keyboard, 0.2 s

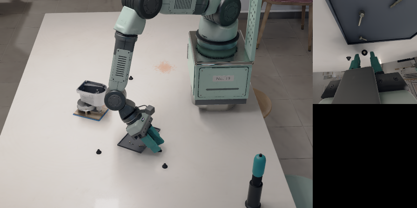R -4 1062 1270, 62 77 -18, 29 -1 96, 32. Camera 1091, 0 57 82, 100 1 0

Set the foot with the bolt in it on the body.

> d2 r1 k4 l11
